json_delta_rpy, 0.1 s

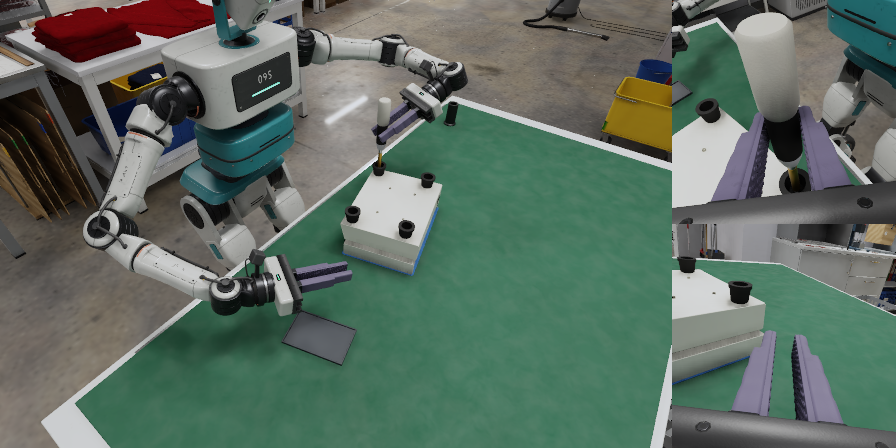R 565 -211 134, 50 85 -14, 86 -51 0, 17. L 396 177 240, -39 -80 -46, -90 43 0, 29. Base. Camera 916 -694 840, -45 58 -68, 79 61 0

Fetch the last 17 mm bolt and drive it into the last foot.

{"left": {"position": {"x": 0.7, "y": -0.1, "z": 1.4}, "grip": 0.00}}
